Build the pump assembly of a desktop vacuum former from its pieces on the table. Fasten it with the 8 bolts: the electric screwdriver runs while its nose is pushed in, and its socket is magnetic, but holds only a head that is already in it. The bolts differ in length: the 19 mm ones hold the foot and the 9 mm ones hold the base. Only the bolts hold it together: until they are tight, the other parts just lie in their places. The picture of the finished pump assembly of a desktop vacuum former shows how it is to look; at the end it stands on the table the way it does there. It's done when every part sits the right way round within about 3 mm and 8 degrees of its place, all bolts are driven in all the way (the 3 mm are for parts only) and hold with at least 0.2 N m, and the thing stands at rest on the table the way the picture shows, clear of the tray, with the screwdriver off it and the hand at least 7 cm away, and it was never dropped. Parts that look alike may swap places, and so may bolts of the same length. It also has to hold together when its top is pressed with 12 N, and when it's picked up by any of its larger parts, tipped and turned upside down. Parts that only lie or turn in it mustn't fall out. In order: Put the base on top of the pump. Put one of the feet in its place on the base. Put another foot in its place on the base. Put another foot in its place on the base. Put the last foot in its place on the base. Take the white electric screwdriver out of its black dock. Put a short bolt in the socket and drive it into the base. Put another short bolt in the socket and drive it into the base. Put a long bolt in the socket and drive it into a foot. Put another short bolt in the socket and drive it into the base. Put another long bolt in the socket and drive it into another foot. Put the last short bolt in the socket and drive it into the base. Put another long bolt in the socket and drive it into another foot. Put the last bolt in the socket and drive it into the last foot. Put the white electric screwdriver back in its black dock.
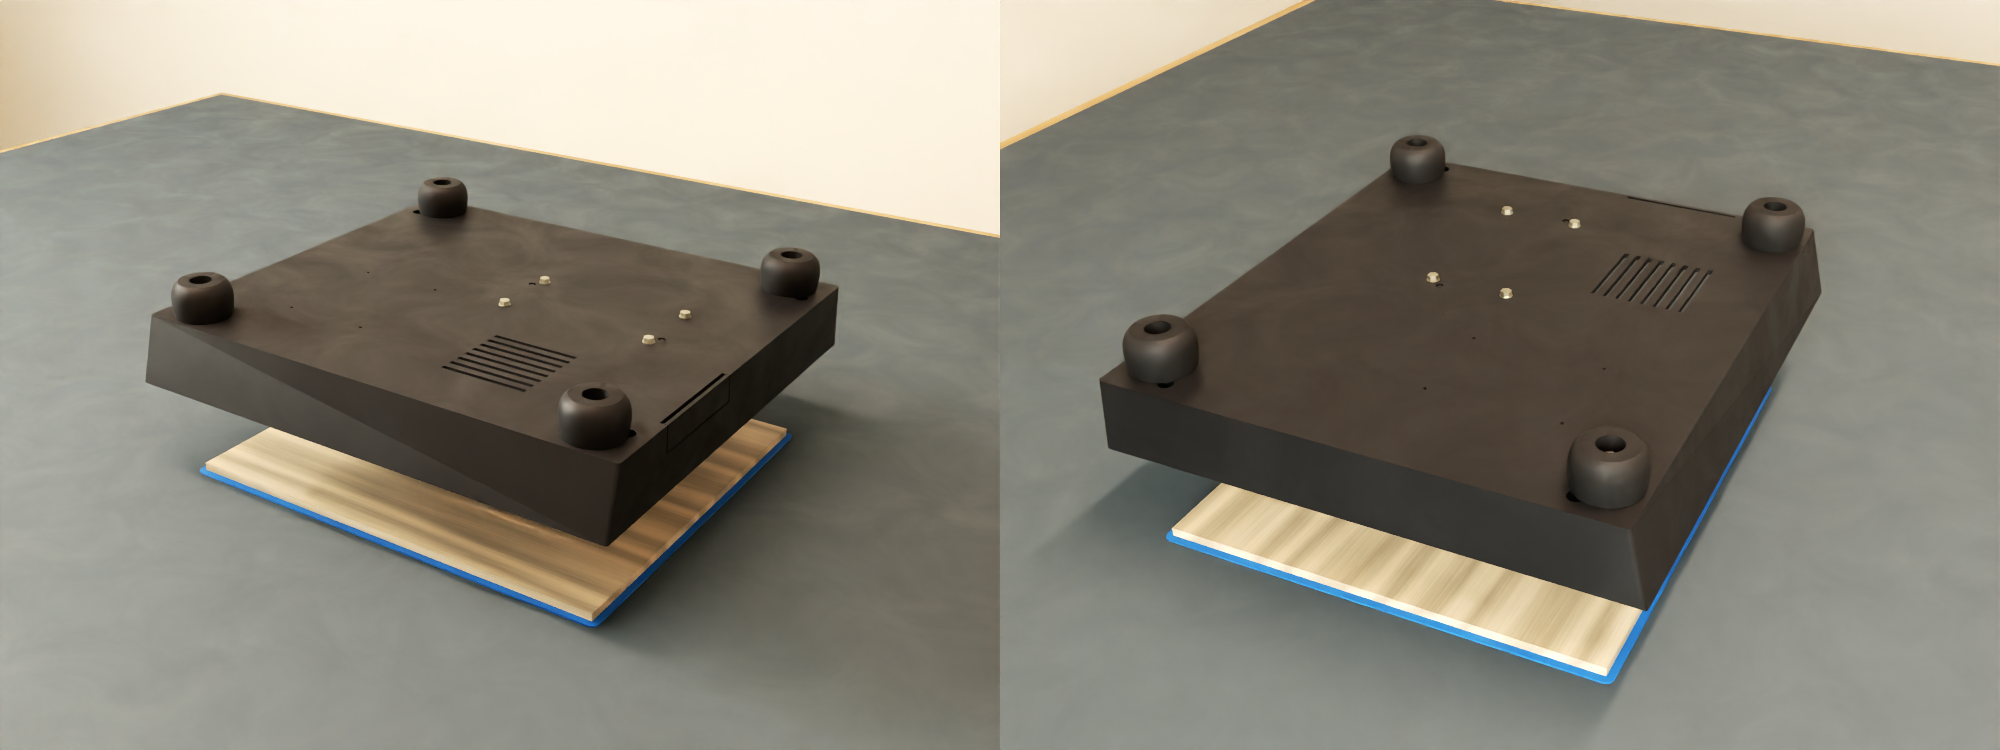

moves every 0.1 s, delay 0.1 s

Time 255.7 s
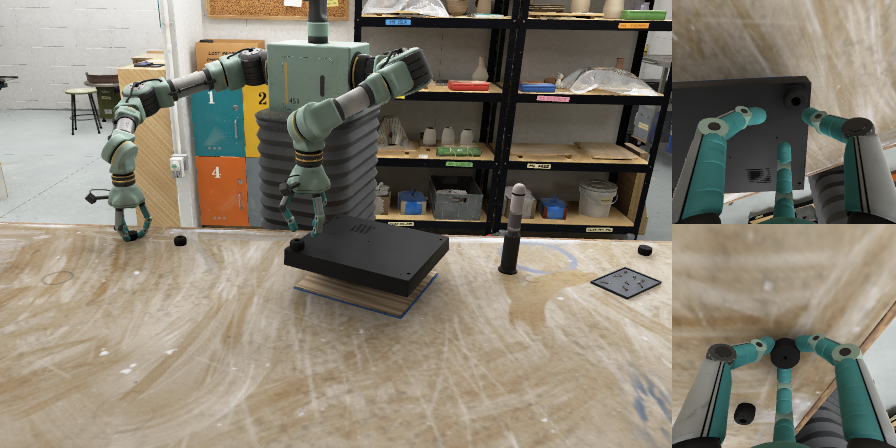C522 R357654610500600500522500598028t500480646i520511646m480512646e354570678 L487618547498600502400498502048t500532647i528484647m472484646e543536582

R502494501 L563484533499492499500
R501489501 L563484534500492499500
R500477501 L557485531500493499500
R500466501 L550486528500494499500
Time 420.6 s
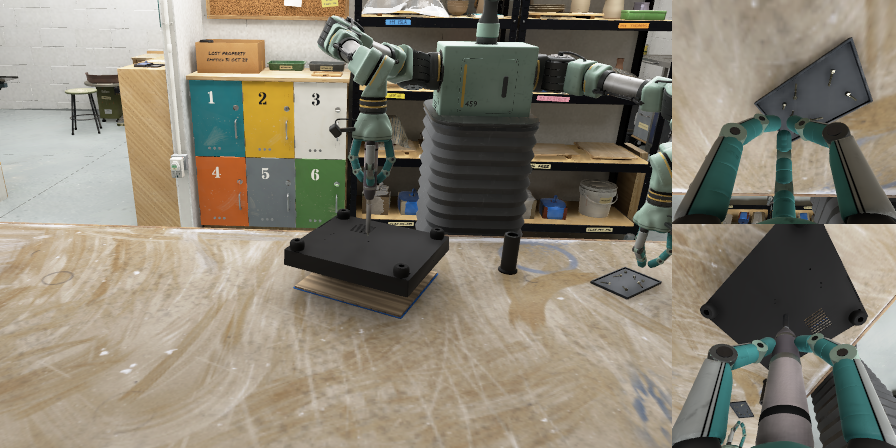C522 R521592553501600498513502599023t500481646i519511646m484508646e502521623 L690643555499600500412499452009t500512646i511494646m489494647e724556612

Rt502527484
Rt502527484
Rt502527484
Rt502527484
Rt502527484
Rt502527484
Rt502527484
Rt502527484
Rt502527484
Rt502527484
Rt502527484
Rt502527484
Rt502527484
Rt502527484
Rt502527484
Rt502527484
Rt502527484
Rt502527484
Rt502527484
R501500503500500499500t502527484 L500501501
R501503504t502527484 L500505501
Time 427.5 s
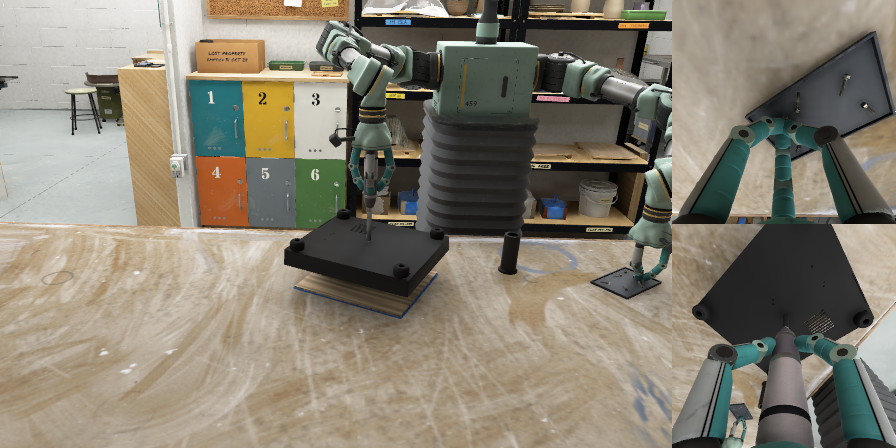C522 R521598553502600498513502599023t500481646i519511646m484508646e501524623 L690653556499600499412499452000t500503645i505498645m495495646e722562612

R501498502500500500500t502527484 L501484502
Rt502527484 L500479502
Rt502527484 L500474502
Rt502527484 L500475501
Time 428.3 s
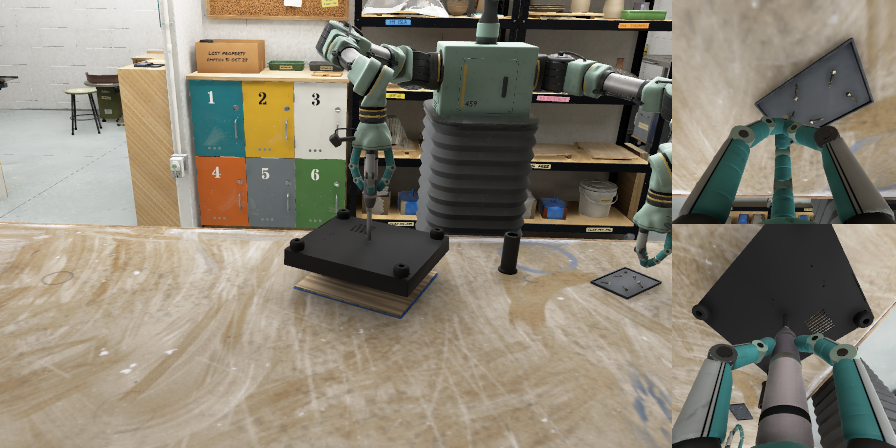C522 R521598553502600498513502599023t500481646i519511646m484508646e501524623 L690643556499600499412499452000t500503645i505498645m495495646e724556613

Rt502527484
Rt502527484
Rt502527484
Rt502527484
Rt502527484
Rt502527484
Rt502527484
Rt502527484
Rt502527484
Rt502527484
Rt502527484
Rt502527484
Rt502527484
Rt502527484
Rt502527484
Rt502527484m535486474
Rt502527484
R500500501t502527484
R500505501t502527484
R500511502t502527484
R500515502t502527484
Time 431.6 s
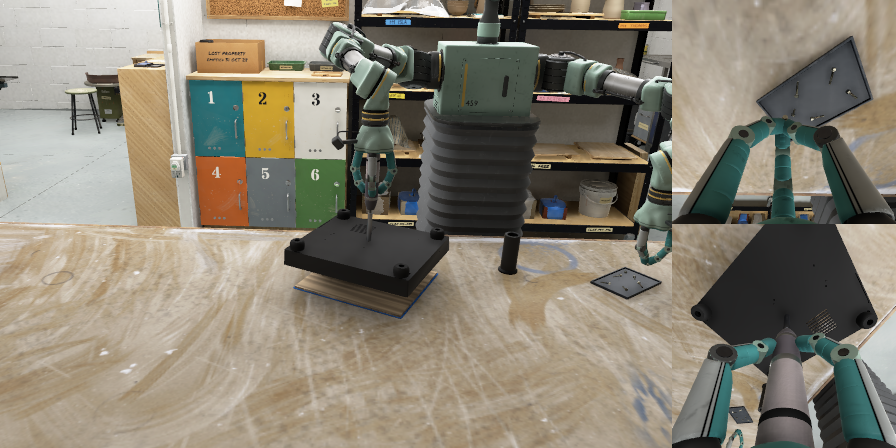C522 R522599553501600497513503599023t500482645i520511646m484508646e503526621 L691642556499600499412499452000t500503645i505498645m495495646e724556612

hold
hold
hold
hold
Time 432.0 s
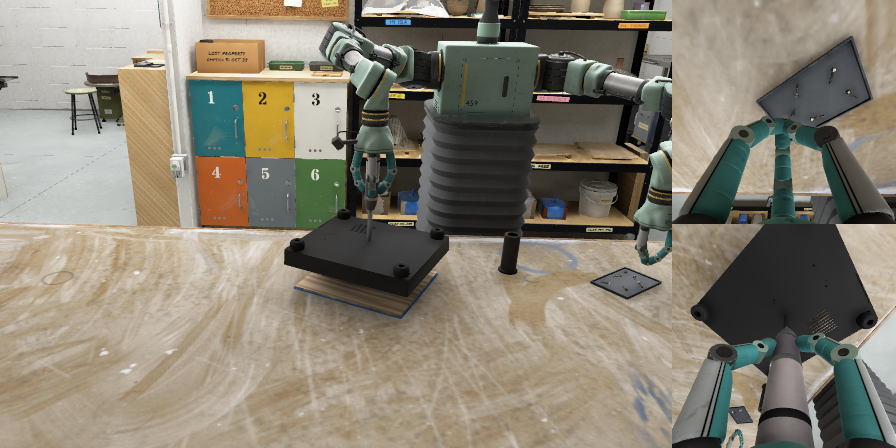C522 R522599553501600497513503599023t500482645i520511646m484508646e502526621 L691642556499600499412499452000t500503645i505498645m495495646e724556612

R497523503
R497525503
R497526503
hold
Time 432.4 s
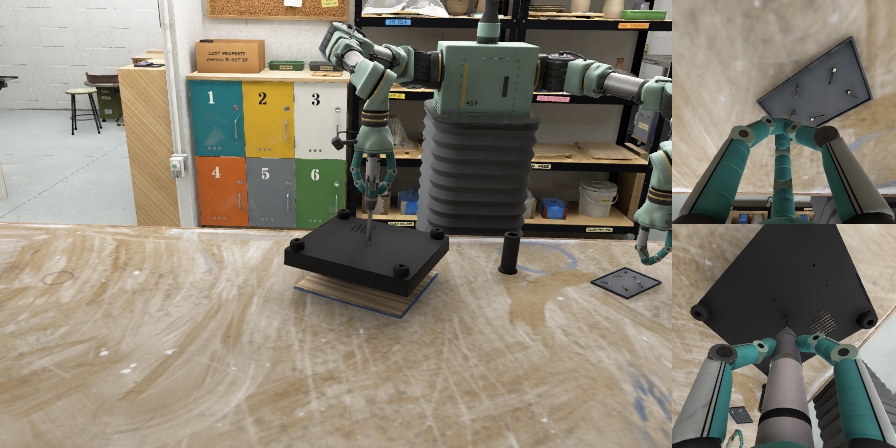C522 R522600553501600497513503599023t500482645i520511646m484508646e502526621 L691642556499600499412499452000t500503645i505498645m495495646e724556612

hold
hold
hold
R497526503
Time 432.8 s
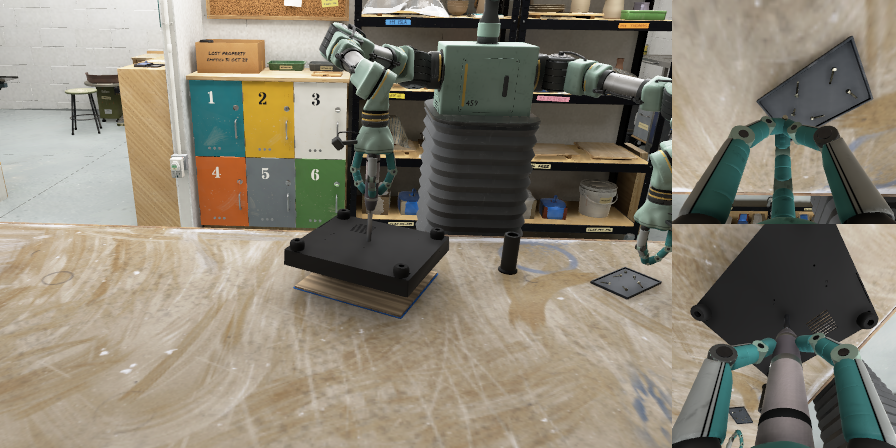C522 R522600553501600497513503599023t500482645i520511646m485508646e503526621 L691642556499600499412499452000t500503645i505498645m495495646e723556612

hold
hold
hold
hold
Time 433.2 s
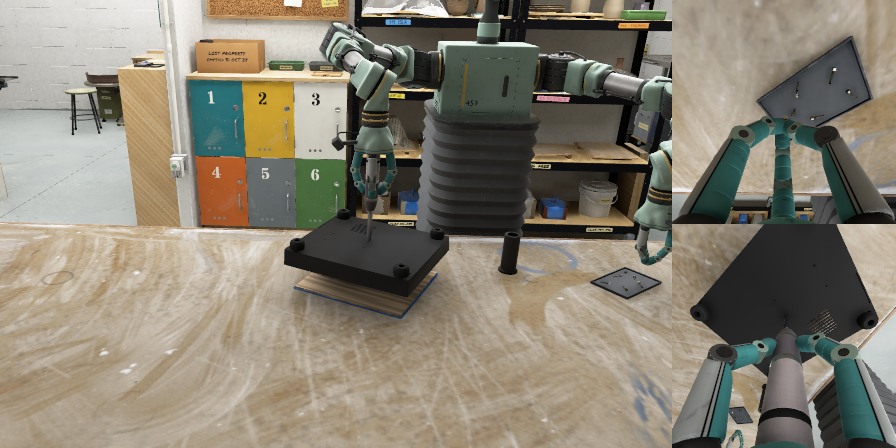C522 R522600553501600497513503599023t500482645i520511646m485508646e503526621 L691642556499600499412499452000t500503645i505498645m495495646e723556612

hold
R497526503
hold
hold
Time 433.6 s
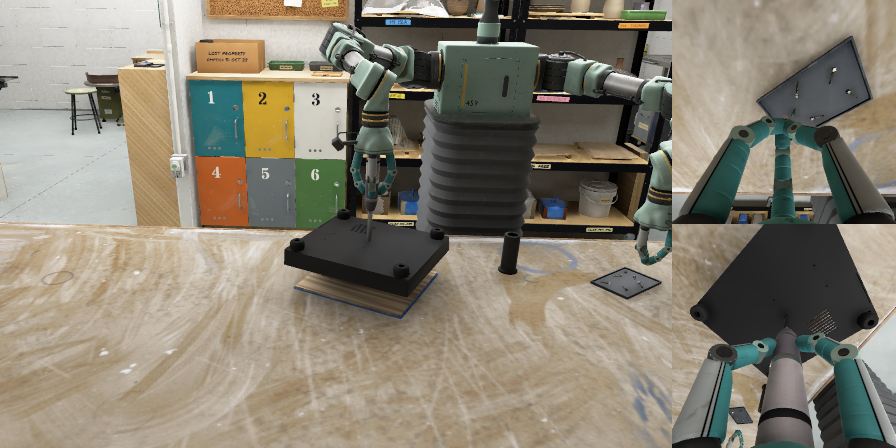C522 R522600553501600497513503599023t500482645i520511646m485508646e503526621 L691642556499600499412499452000t500503645i505498645m495495646e723556612

hold
R496526503
hold
hold
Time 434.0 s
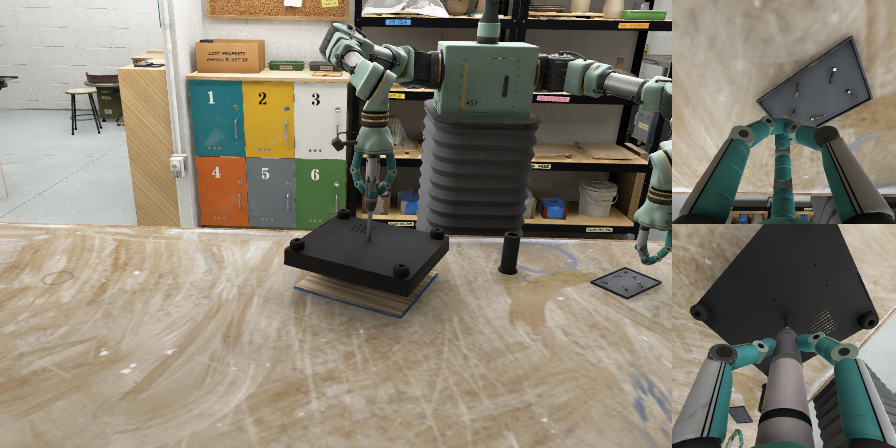C522 R522600553501600497513503599023t500482645i520511646m485509645e502526621 L691642556499600499412499452000t500503645i505498645m495495646e723556612

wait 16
R496524503
R496521503
R496515503
R496508503
R497500504
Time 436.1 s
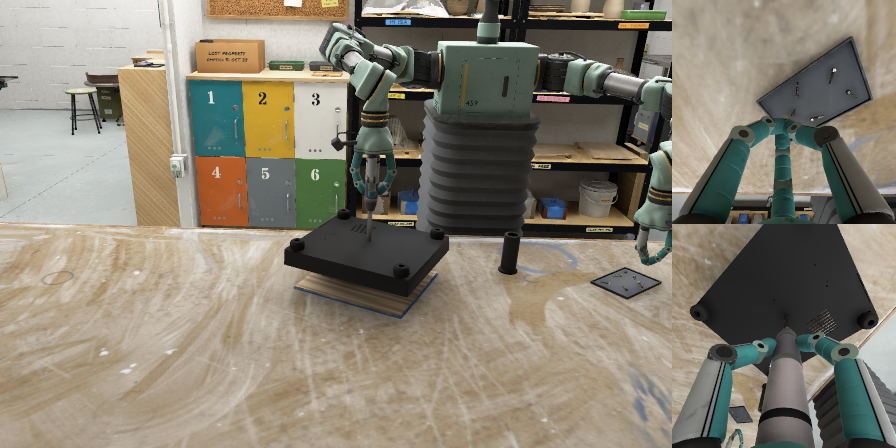C522 R522600553501600497513502599023t500482645i520511646m485509646e502526621 L691642556499600499412499452000t500503645i505498645m495495646e723556612

R497493504
R498484504
R499475504
R499471503m537480468
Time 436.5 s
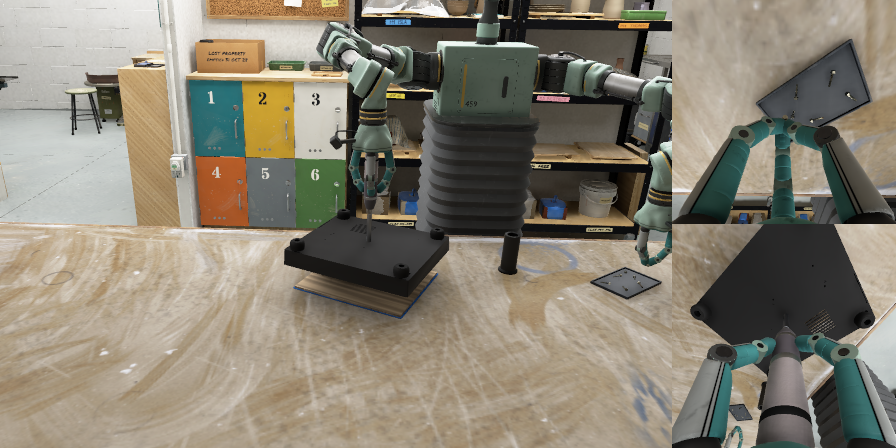C522 R521599553502600498513501599023t500481645i520511646m484507646e502525622 L691642555499600499412499452000t500503645i505498645m495495646e724556612

R501470503i461477469m537481468
R501480503
hold
R500494500
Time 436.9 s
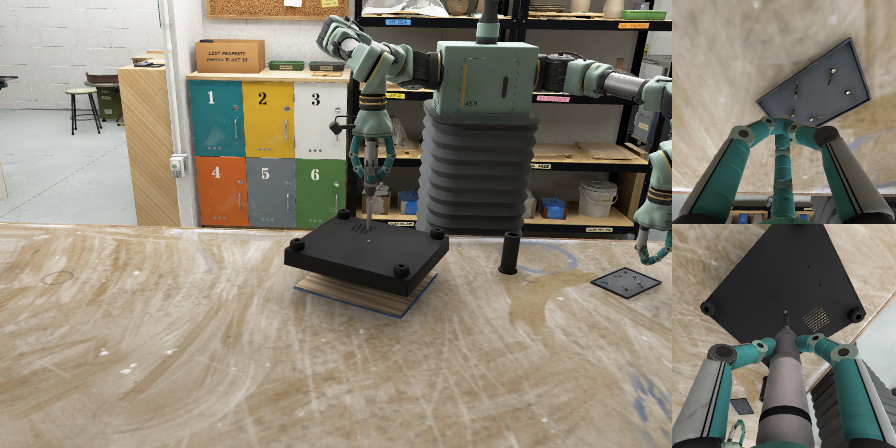C522 R521591554502600498513502599023t500482645i519511646m484507646e502521624 L691642556499600499412499452000t500503645i505498645m495495646e724556613

hold
hold
hold
hold
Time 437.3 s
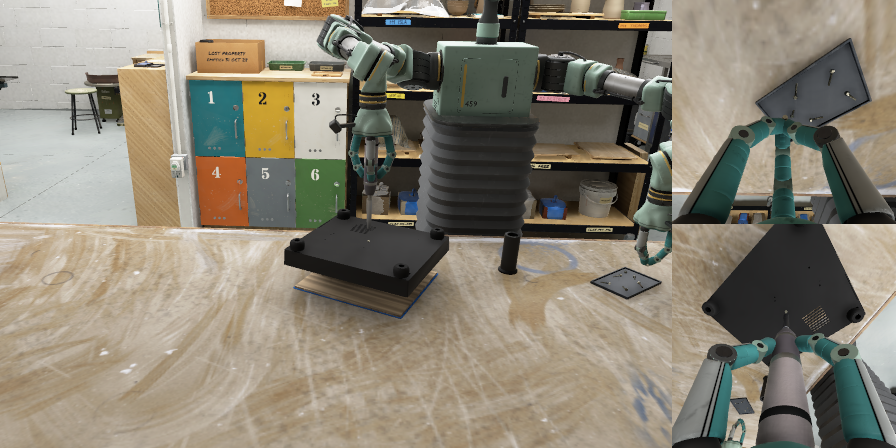C522 R521590553502600498513502599023t500482645i519511646m484507646e502520624 L690642555499600499412499452000t500503645i505498645m495495646e724556613

hold
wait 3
Ri461476468m538482468
hold
hold
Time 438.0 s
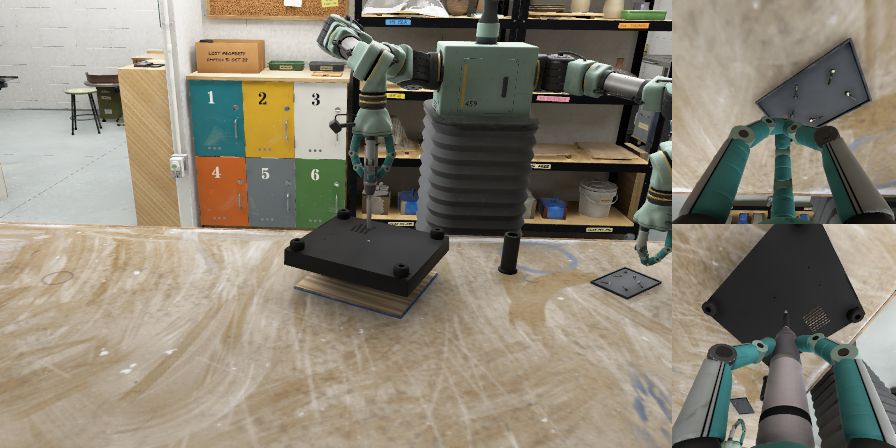C522 R521590553502600498513502599023t500482645i520511646m484508646e502520624 L690642556499600499412499452000t500503645i505498645m495495646e724556613

Rm537481468
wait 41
Ri461476468
hold
hold
hold
hold
hold
hold
hold
hold
hold
hold
hold
hold
hold
hold
hold
hold
R501498502 L498498502
R503498503501500499500 L494496503500502500500e495497495
R505498503501500497500e504503496 L485493505500505501500
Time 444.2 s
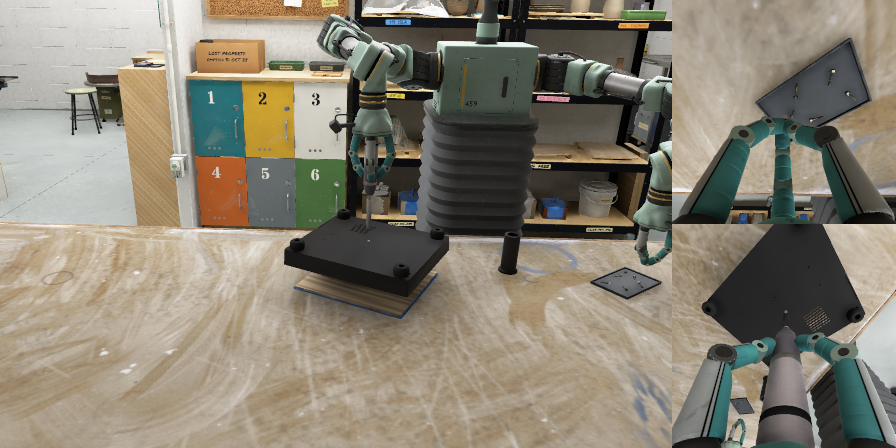C522 R521590553502600498513502599023t500481645i520511646m485508646e502520624 L690642556499600499412499452000t500503645i505498645m495495646e724556613

R508498504502501495500 L473489507499510502500
R511496504502501492500 L460483510498515504500
R515498506503501490500 L449480513498520504500
R519499508504501487500 L440478516497523505500
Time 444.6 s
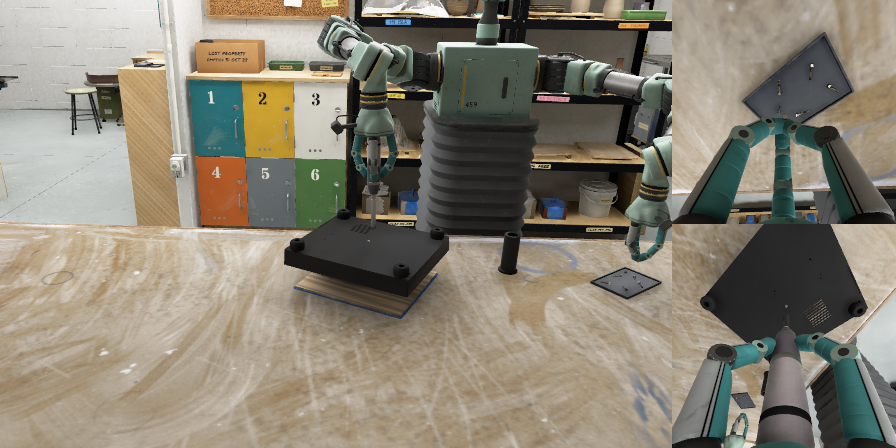C522 R524590554506600500514500599023t500481645i520511646m485508646e502521623 L683640557497600499409497460000t500503645i505498645m495495646e723553611

R523499509505502484500 L435476517497525505500
R527499509506502481500 L433476518496526506500
R530499510507502479500 L432476517496526506500
R532500511508502479500 L433476517496526505500
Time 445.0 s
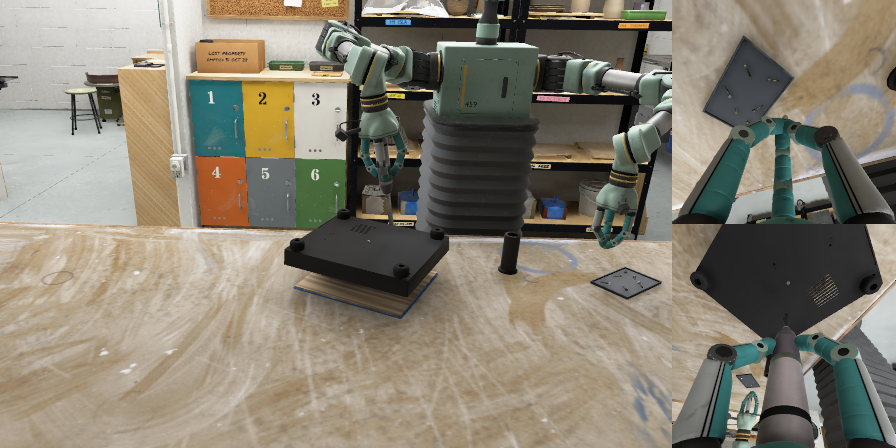C522 R531590556522597504515492599023t500481645i520511646m485508646e501524623 L664633562492600497402491485000t500503645i505498645m495495646e718549608

R532500512508502478500 L433476517495525505500
R532501512508502478500 L433475517495525505500
R533503512508502478500 L433476517494525505500
R533507511508502479500 L432478517494526505500
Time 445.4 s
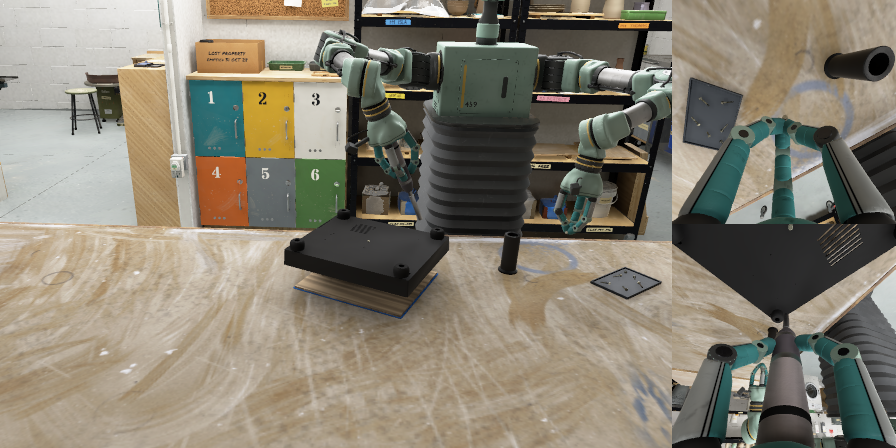C522 R541591559545589512514480597023t500481645i520510646m485508646e500530622 L642626567485599495402486513000t500503645i505498645m495495646e710546603

R532513511508502479500 L431485518493526505500
R530518510508502480500 L432494517493526505500
R527523509507502483500 L433508517493525505500
R523526508505502486500i460477468 L438520516493523504500
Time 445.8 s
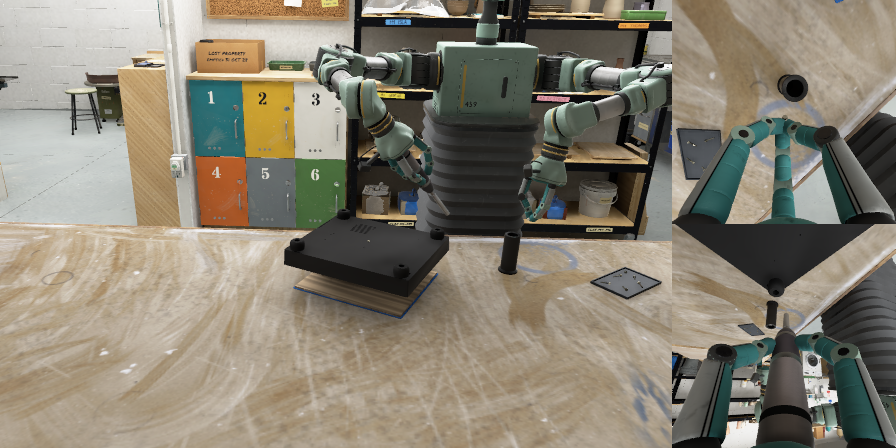C522 R552595563564575518510469595023t500481645i520510646m485508646e499539621 L620620572478597493411483541000t500503645i505498645m495495646e697545598

R520525508504501490500 L447528515493520504500
R518521508503501493500 L458529512494516503500
R516515507 L470523509496512502500
R514510506 L481515506497507502500
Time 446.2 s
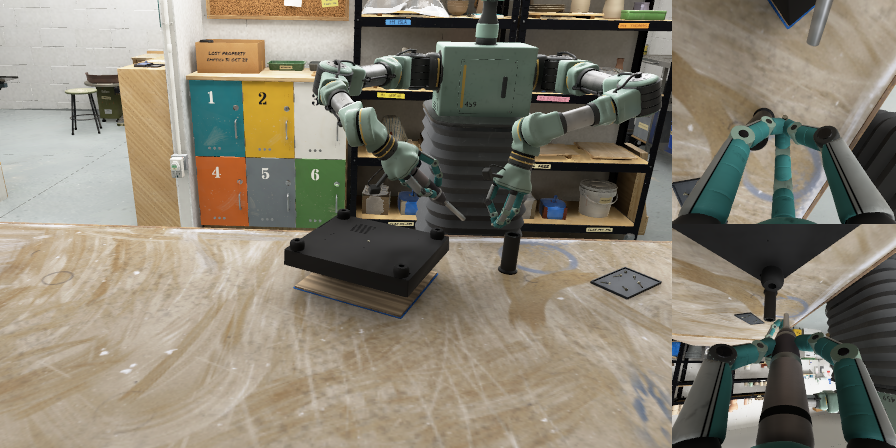C522 R559603565573565521506463593023t500481645i520510646m485508646e499548620 L602628577473596492423484562000t500503645i505498645m495495646e684551594

R511507504500500499500 L491507504498504501500
R508504503 L497503503
hold
hold
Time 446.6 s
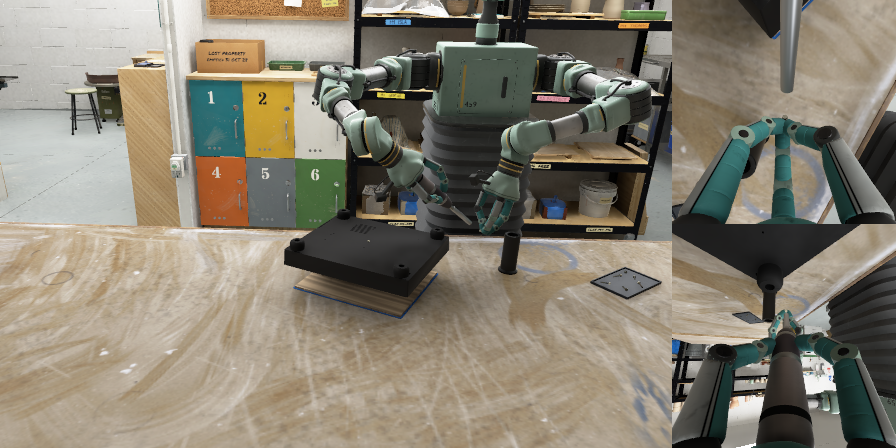C522 R562606566575563521506462592023t500481645i520510646m485508646e499551620 L597632578471595492428484567000t500503645i505498645m495495646e680554594

hold
hold
hold
hold
hold
Rm537482469
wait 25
Ri460478468
hold
hold
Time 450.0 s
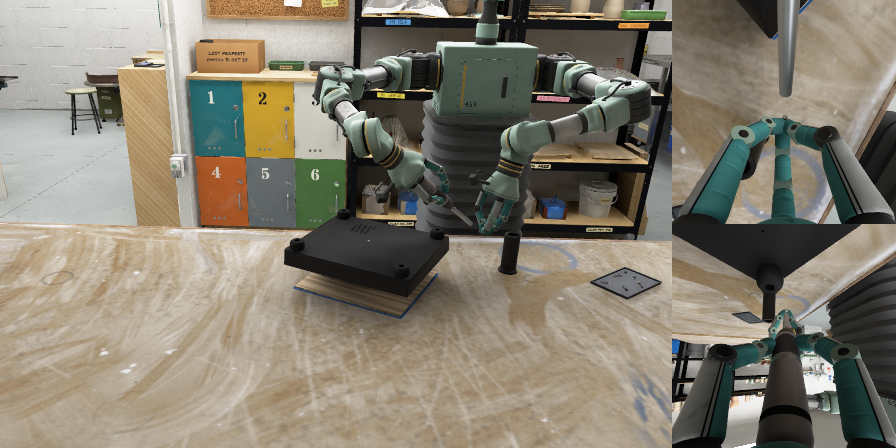C522 R563607566575563521506462592023t500481645i520510646m485508646e499551620 L597632578471595492428484568000t500503645i505498645m495495646e680554594

Ri460477468
R502499502
R505502503501501500500
R509506504503502500500
R513510505505504500500
R514511505505504500500
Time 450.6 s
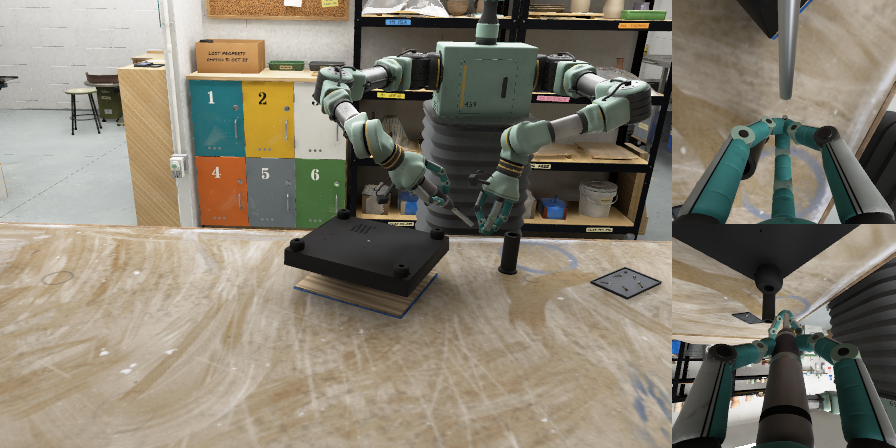C522 R563608566575563521507461592023t500481645i520511646m485508646e499552620 L597632578471595492428484568000t500503645i505498645m495495646e680554594

R512510505
R509506504
R505502503
hold
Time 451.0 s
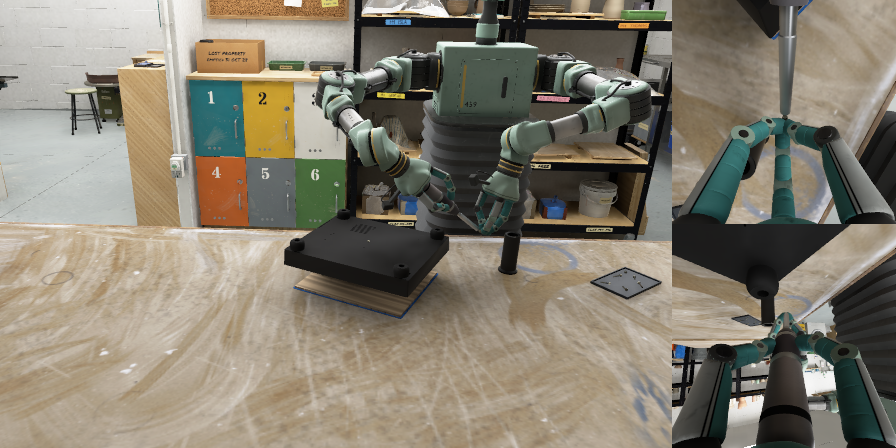C522 R567612567576562521510457590023t500481645i520511646m485508646e500554620 L597632578471595492428484568000t500503645i505498645m495495646e680554594

L501498501
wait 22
R502498502
R503498502
R504499502
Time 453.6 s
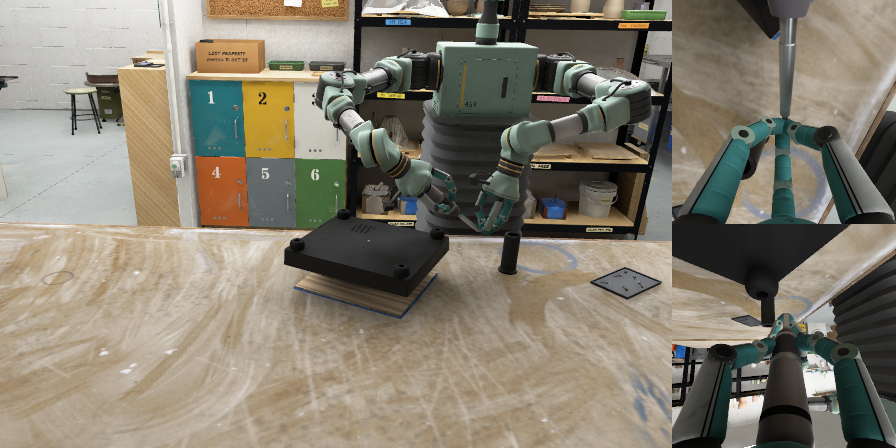C522 R568612567576562521510457590023t500481645i520511646m485508646e500554620 L597632578471595492428484568000t500503645i505498645m495495646e680554594

hold
R503499502
R502499502
hold
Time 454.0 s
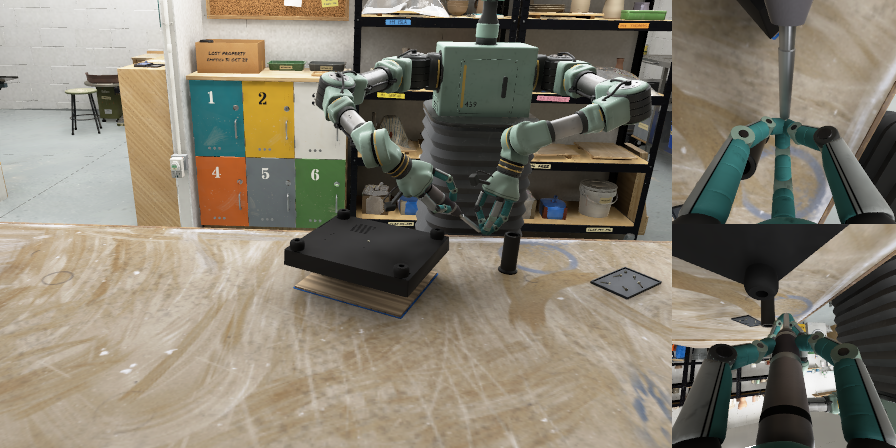C522 R568612567576562521510457590023t500481645i520511646m485508646e500555619 L597632578471595492428484568000t500503645i505498645m495495646e680554594

R501499501
R501498501
R502497501
Re505497496
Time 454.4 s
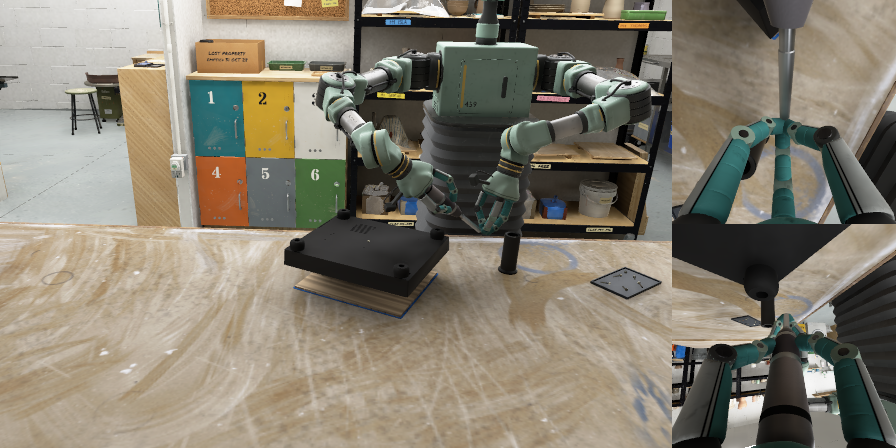C522 R568613567576562521510457590023t500482645i520511646m485508646e500555619 L597632578471595492428484568000t500503645i505498645m495495646e680554594

R502497502
R501497503
L501499502
R501499503
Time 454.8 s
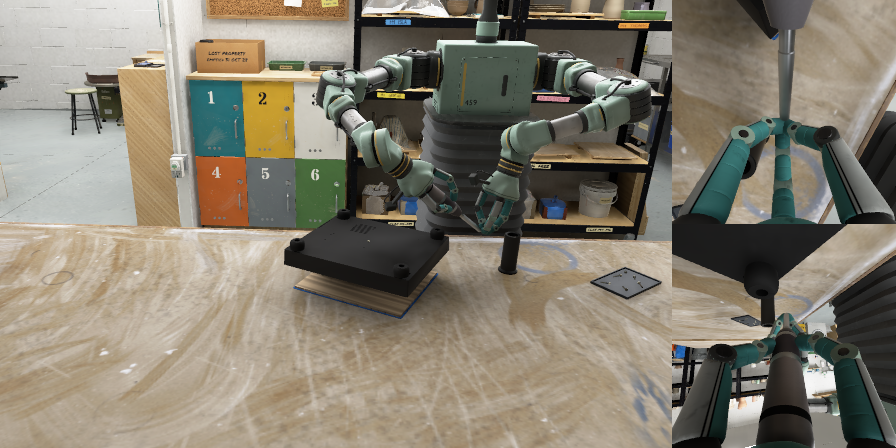C522 R569612568576562521510457590023t500481645i520511646m485508646e501554619 L597632578471595492428484568000t500503645i505498645m495495646e679554594

R501499502
hold
R501499501
hold
